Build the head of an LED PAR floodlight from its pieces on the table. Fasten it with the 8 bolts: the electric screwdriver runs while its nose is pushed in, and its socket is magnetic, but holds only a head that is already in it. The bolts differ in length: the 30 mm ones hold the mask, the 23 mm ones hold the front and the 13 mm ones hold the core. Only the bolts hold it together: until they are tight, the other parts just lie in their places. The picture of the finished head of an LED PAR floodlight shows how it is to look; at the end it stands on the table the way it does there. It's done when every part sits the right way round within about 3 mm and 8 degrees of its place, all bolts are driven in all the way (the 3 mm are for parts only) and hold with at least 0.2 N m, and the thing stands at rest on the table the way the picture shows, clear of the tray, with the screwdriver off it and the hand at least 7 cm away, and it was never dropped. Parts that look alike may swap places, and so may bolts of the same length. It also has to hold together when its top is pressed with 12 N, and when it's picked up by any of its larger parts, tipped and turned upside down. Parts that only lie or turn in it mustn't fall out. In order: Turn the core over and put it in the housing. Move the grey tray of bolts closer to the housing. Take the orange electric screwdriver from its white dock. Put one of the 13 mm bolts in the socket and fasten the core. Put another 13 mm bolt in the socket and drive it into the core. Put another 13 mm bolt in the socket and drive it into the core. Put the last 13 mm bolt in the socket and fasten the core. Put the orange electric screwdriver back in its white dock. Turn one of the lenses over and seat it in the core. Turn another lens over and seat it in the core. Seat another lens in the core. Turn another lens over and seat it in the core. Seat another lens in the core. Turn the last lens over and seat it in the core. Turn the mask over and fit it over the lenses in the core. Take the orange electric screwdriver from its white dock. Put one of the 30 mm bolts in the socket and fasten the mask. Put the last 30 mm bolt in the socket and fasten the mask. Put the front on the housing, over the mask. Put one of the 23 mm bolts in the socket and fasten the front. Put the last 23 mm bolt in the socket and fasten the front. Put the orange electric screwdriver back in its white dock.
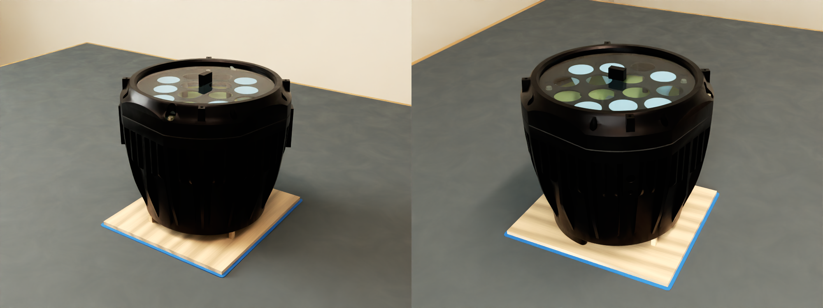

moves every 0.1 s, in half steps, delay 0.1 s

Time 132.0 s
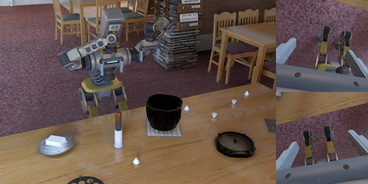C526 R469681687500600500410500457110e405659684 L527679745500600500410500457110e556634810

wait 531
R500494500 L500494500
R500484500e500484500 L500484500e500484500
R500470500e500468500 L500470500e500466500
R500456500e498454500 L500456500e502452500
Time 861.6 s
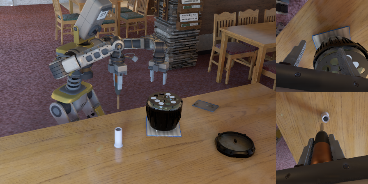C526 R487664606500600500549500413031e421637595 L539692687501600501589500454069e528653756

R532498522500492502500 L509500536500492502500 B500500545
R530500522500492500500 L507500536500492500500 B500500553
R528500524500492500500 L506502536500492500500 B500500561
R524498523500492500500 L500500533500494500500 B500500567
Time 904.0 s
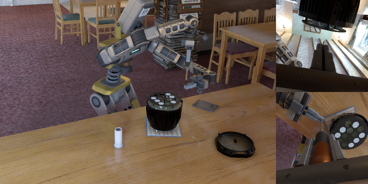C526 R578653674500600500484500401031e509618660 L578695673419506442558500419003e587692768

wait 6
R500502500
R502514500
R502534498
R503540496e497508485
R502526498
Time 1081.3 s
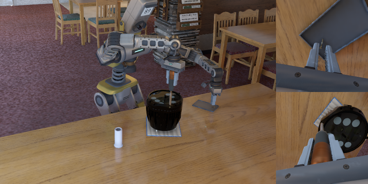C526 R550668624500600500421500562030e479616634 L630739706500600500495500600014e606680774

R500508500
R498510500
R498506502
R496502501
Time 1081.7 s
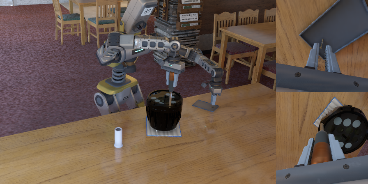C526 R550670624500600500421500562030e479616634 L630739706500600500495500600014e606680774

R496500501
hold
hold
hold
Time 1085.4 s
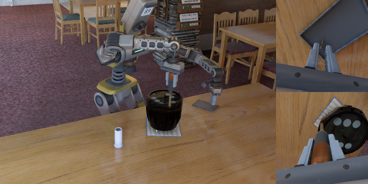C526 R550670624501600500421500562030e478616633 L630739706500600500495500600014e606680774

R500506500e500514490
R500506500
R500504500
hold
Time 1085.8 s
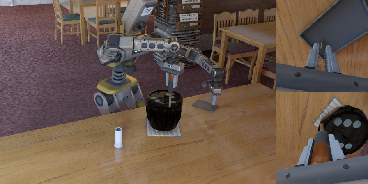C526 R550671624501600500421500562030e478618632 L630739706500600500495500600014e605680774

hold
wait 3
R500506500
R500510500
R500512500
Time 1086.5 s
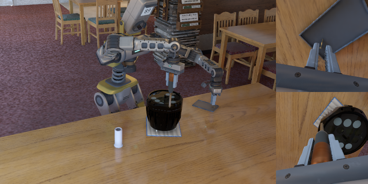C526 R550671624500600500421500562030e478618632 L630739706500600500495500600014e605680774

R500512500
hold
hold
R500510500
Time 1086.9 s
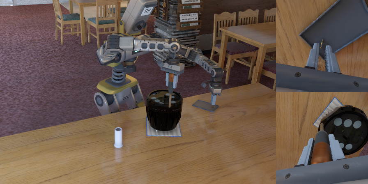C526 R550671624501600500421501562030e478618632 L630739706500600500495500600014e605680774

hold
R500512500
hold
hold
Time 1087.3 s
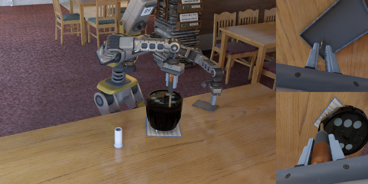C526 R550672624500600500421501562030e478618632 L630739706500600500495500600014e605680774

hold
hold
hold
R502512500
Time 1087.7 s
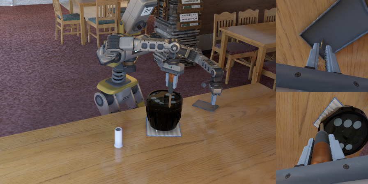C526 R550672624500600500421500562030e478618632 L630739706500600500495500600014e605680774

hold
hold
R500512500
hold
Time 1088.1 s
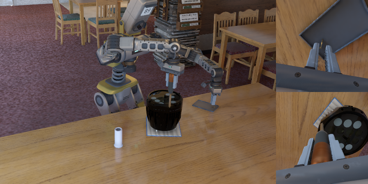C526 R550672624500600500421500562030e478618632 L630739706500600500495500600014e605680774

hold
hold
hold
hold
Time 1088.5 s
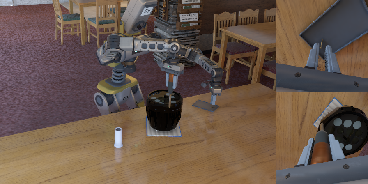C526 R550672624500600500421500562030e478618632 L630739706500600500495500600014e605680774

hold
R500514498
hold
hold
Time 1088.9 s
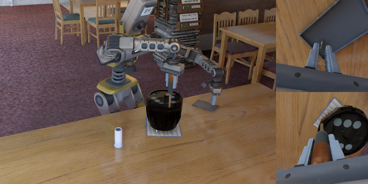C526 R550672624500600500421500562030e478618632 L630739706500600500495500600014e605680774

hold
hold
hold
hold
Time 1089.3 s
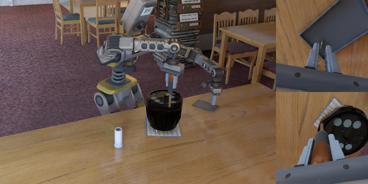C526 R550672624500600500421500562030e478619632 L630739706500600500495500600014e605680774

hold
hold
R502516498
hold
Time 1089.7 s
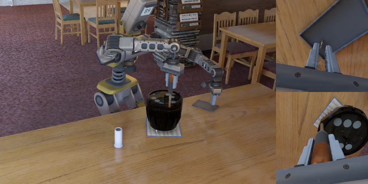C526 R550672624501600500421500562030e478619632 L630739706500600500495500600014e605680774

hold
R500514498
R500510498
R500506498
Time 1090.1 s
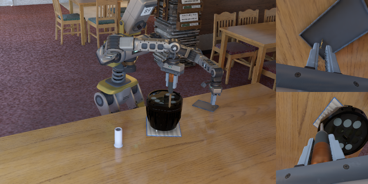C526 R550672624500600500421500562030e478619632 L630739706500600500495500600014e605680774

R500500500
R500496500
R500494500
R500494500
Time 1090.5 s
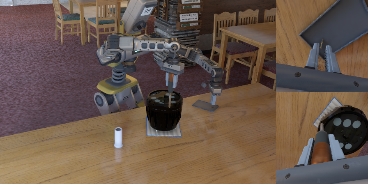C526 R550671624500600500421500562030e478618632 L630739706500600500495500600014e605680774

hold
hold
hold
hold
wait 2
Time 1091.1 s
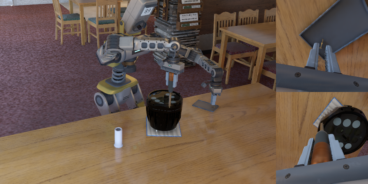C526 R550670624500600500421500562030e478618632 L630739706500600500495500600014e606680774

hold
hold
hold
hold
hold
hold
R500498500
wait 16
R502498500
hold
R504498499
R502498498500500498500
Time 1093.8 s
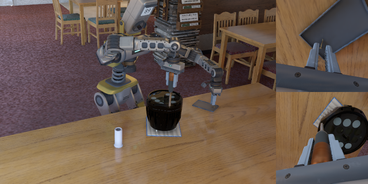C526 R550670624500600500421500562030e478618632 L630739706500600500495500600014e605680774

R502498498
hold
hold
hold
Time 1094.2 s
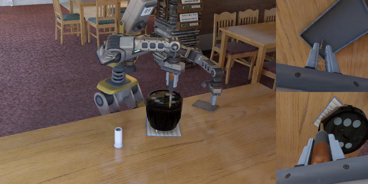C526 R550670624500600501421500562030e479618632 L630739706500600500495500600014e605680774

hold
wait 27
R500500500
hold
hold
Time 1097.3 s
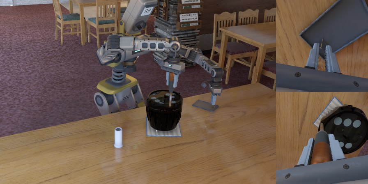C526 R550670624501600501421500562030e479618632 L630739706500600500495500600014e605680774

R500498500
hold
hold
R500500500
R500504500e499512494
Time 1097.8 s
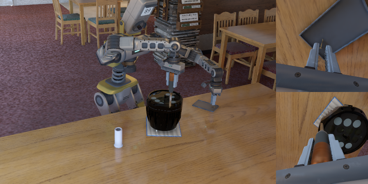C526 R550670624501600501421500562030e478618632 L630739706500600500495500600014e605680774

R500506500
R500504500e500514492
hold
R500502500
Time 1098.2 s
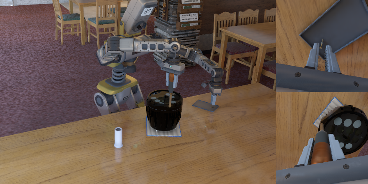C526 R550671624501600501421500562030e478621631 L630739706500600500495500600014e606680774

hold
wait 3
R500504500
R500508500
R500510498
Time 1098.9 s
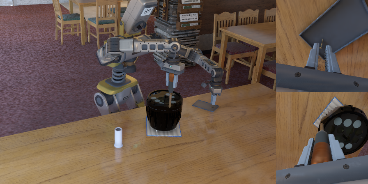C526 R550671624501600500421500562030e478621631 L630739706500600500495500600014e606680774

R500512498
hold
hold
hold
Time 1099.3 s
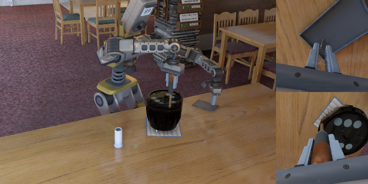C526 R550672624501600500421500562030e478621630 L630739706500600500495500600014e606680774

R500510500
hold
hold
hold
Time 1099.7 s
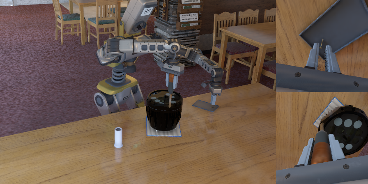C526 R550672624501600500421501562030e478621630 L630739706500600500495500600014e606680774

hold
hold
hold
R500510500
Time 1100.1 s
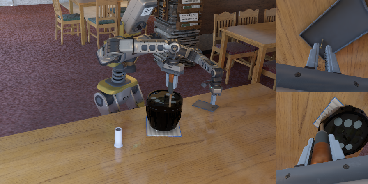C526 R550672624501600500421501562030e478621630 L630739706500600500495500600014e606680774

hold
R500510498
hold
hold
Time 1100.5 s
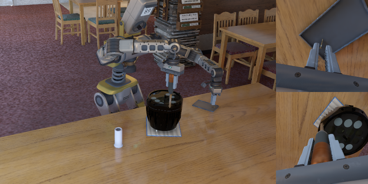C526 R550672624501600500421501562030e478622630 L630739706500600500495500600014e606680774

hold
hold
hold
R500510498
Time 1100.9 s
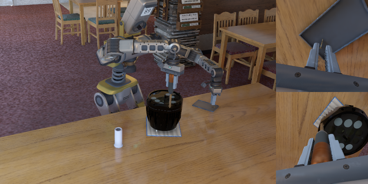C526 R550672624501600500421500562030e478622630 L630739706500600500495500600014e606680774

hold
hold
hold
hold
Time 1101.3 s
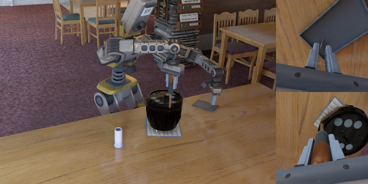C526 R550672624501600500421500562030e478622630 L630739706500600500495500600014e606680774

R500510500
hold
hold
hold
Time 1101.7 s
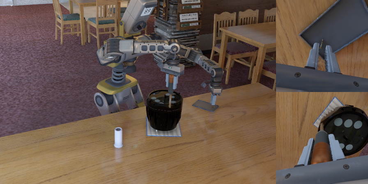C526 R550673624501600500421501562030e478622630 L630739706500600500495500600014e606680774

hold
hold
hold
hold
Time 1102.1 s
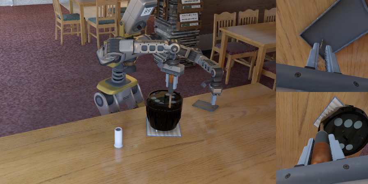C526 R550673624501600500421501562030e478622630 L630739706500600500495500600014e606680774

hold
R500510500
R500512500
hold
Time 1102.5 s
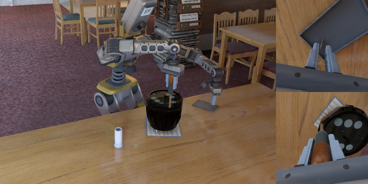C526 R550673624501600500421501562030e478622630 L630739706500600500495500600014e606680774

R500512498
R502514498
hold
R500514500
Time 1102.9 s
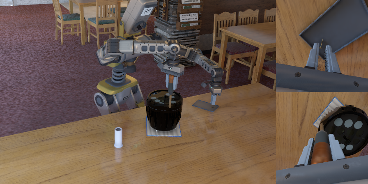C526 R550673624501600500421500562030e478622630 L630739706500600500495500600014e606680774

hold
hold
R502514498
R502516498
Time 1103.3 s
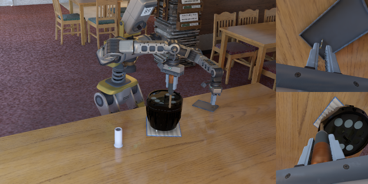C526 R550673624501600500421501562030e478622630 L630739706500600500495500600014e606680774

hold
R500514500
hold
R500516500
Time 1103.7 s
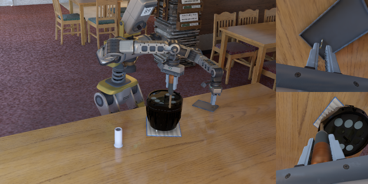C526 R550673624501600500421501561030e478622630 L630739706500600500495500600014e606680774

hold
hold
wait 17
R500512498
R500506500
